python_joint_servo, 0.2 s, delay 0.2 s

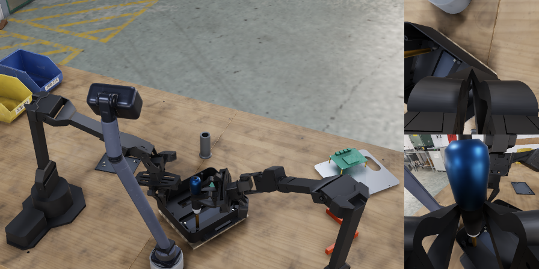R joints 61 -3 128 95 46 62, 133 -36 193, -33 88 -34, 94 35 -1, 29. L joints 76 4 110 4 53 76, 144 78 101, 0 -23 -97, -3 97 -23, 0. Camera -810 -521 1282, 70 34 -63, 42 -91 -2
right.servo_j([1.068, -0.059, 2.227, 1.660, 0.796, 1.078])
right.gripper.move(0.029)
left.servo_j([1.334, 0.076, 1.917, 0.064, 0.926, 1.330])
left.gripper.move(0.000)

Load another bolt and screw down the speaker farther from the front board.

right.servo_j([1.061, -0.054, 2.226, 1.662, 0.806, 1.069])
right.gripper.move(0.024)
